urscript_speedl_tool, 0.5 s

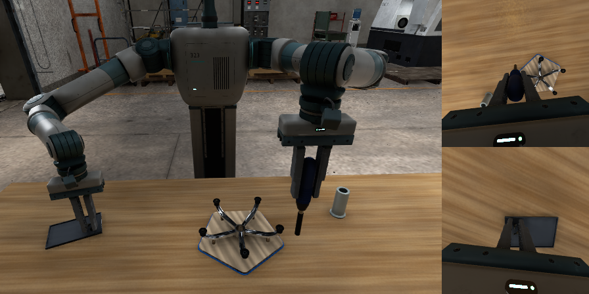R -398 558 576, 2 100 -8, -96 0 -28, 16. L 173 339 446, 0 100 0, -100 0 -2, 31. Camera 586, -1 46 89, 100 1 0

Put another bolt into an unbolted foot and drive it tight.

speedl(in_tool([-0.002, -0.001, 0.023, 0.00, 0.01, 0.00]), a=5) # right
rq_move(224) # right
speedl(in_tool([0.000, 0.000, 0.001, 0.00, 0.00, 0.00]), a=5) # left
rq_move(225) # left
